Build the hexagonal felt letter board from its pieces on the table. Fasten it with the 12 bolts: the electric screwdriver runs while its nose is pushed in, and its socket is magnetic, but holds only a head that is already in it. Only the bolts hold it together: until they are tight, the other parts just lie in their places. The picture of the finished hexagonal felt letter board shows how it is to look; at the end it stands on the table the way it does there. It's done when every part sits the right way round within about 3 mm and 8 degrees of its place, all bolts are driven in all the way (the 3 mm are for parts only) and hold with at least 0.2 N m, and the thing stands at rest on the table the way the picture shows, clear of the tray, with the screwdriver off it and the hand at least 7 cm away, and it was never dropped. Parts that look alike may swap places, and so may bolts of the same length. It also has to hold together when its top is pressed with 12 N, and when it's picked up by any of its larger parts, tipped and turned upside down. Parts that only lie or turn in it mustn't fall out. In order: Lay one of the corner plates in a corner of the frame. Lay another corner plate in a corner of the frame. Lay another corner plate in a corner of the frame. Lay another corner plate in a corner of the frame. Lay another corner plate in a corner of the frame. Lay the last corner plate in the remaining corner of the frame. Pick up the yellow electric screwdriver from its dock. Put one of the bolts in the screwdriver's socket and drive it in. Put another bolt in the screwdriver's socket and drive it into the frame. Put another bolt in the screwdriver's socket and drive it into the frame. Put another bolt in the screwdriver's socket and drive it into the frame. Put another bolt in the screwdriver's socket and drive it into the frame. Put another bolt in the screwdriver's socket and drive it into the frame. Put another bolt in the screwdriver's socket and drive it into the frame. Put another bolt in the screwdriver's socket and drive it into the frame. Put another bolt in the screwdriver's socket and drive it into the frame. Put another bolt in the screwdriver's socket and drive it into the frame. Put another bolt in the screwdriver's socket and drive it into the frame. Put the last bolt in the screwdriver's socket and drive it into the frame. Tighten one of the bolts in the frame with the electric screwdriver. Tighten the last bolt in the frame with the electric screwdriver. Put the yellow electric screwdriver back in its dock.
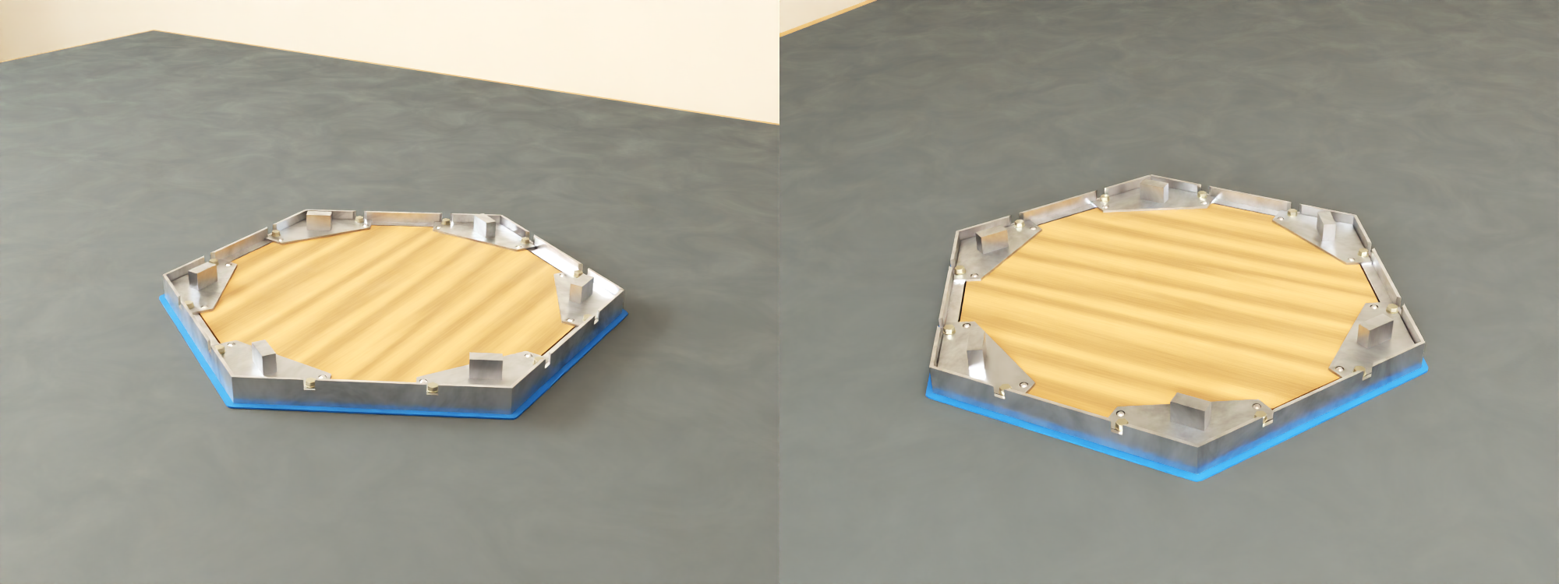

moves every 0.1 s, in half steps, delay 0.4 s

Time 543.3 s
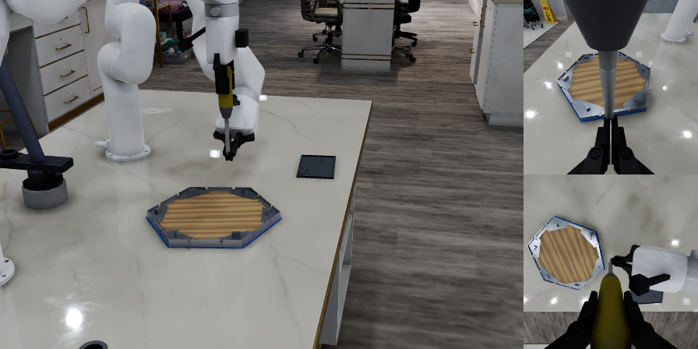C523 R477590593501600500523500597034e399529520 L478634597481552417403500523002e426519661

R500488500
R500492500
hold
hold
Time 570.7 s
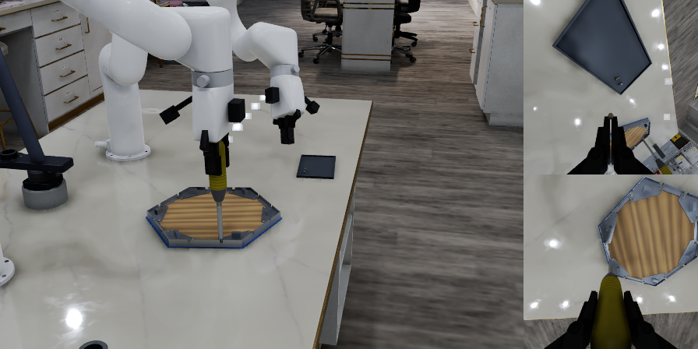C523 R477610520501600501529499596034e379516496 L514634622503585448552454428002e429520659

L462498487479566456500
L460498489476564452500
L461498491475564448500
L458498490475564446500
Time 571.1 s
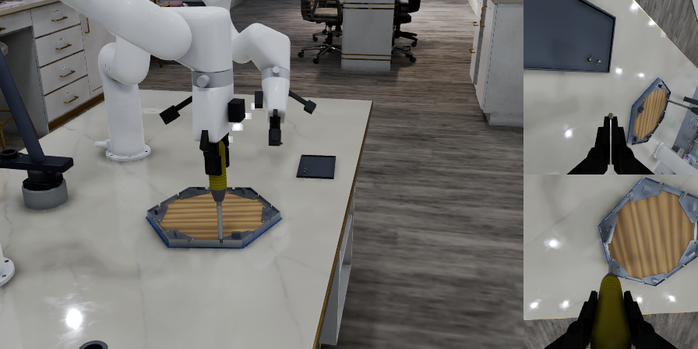C523 R477610520501600501529499596034e379516496 L506634620496578438493438422002e427519661

L458500488473562447500e500502518
L463500491472558445500
L463502491472554445500
L465500490473550447500
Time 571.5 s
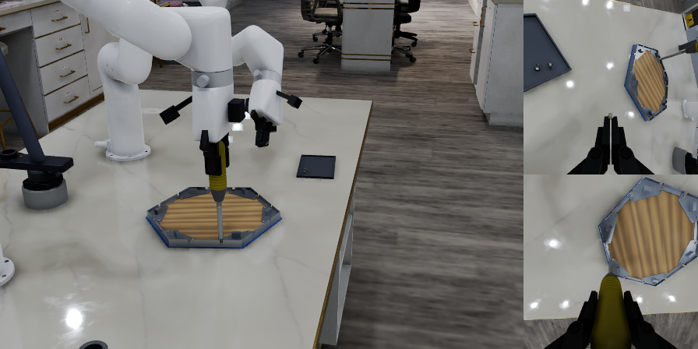C523 R477610520501600501529499596034e379516496 L497634618491570429439440449002e426519662

L469500493475540455500
L478498495480532462500
L483498496485524471500
L489498497489514482500
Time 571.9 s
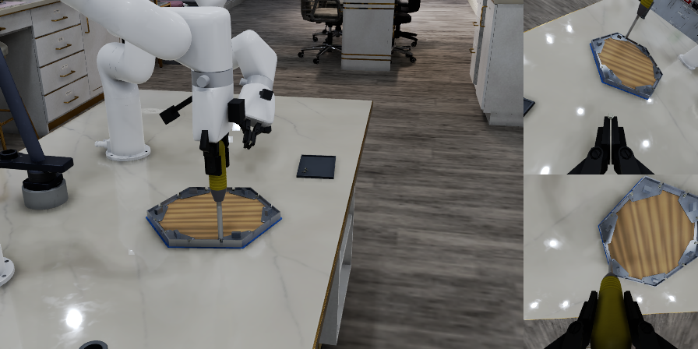C523 R477610520501600501529499596034e379516496 L489634615485560422406467493002e426519665

L494500499496506493500
L498500500500502498500
hold
hold
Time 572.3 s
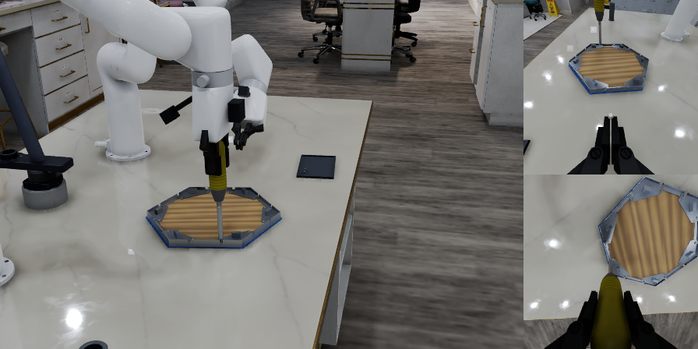C523 R477610520501600501529499596034e379516496 L483633614481553417402496520002e426520667

hold
hold
hold
hold
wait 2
